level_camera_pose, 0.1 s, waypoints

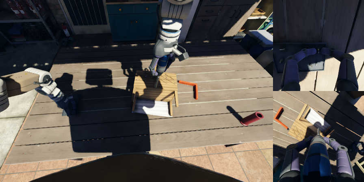R 97 340 336, 0 100 1, -87 0 -50, 22, tips 0 -20 145, 0 18 146. L -393 674 315, 19 98 -7, 23 -11 -97, 11, tips 0 14 130, 0 -13 131. Base. Head 0 55. Camera 683, 0 82 57, 100 0 0
R524585334500600501413500450022t500500500i500500500 L402668329519598493523489403011t500500500i500500500 B500500500 E500500

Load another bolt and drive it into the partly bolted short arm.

R524585334500600501413500450008t500522490i500471486 L402670329518598493523489403011 E498497
